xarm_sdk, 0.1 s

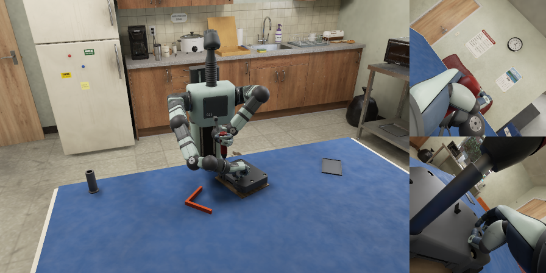R 589 -3 827, 0 47 -88, 0 88 47, 0, tips 15 30 90, 16 49 92, 5 37 62, -8 34 55. L 552 -108 1021, 67 -68 29, -70 -71 -4, 0, tips 19 -22 102, 17 -28 99, 5 -39 70, -9 -34 65. Base. Camera 1670 -461 1615, -87 22 -44, 26 97 -3
right.set_servo_cartesian([588.9, -3.0, 827.3, 152.2, 0.0, -179.8])
right.set_gripper_position(0)
right.move_thumb(14.5, 30.4, 90.3)
right.move_index(15.5, 49.0, 91.8)
right.move_middle(5.4, 36.8, 62.0)
right.move_ring(-8.4, 33.8, 55.3)
left.set_servo_cartesian([552.0, -107.5, 1021.2, -8.0, -73.1, 143.1])
left.set_gripper_position(0)
left.move_thumb(19.1, -21.9, 102.0)
left.move_index(16.7, -28.4, 98.7)
left.move_middle(4.6, -39.3, 70.3)
left.move_ring(-8.9, -34.5, 65.2)
base.move(0.0, 0.0, 0.0)

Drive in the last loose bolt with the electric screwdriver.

right.set_servo_cartesian([589.0, -2.8, 825.2, 152.1, -0.1, -179.8])
right.set_gripper_position(20)
right.move_thumb(14.5, 28.3, 91.3)
right.move_middle(5.3, 37.3, 61.4)
right.move_ring(-8.4, 33.8, 55.4)
left.set_servo_cartesian([552.3, -108.2, 1025.4, -8.1, -73.1, 143.1])
left.set_gripper_position(5)
left.move_thumb(16.7, -43.2, 95.8)
left.move_index(22.5, -6.7, 80.7)
left.move_middle(5.2, -36.5, 61.3)
left.move_ring(-8.6, -33.5, 55.3)
base.move(-0.2, 0.0, 0.0)
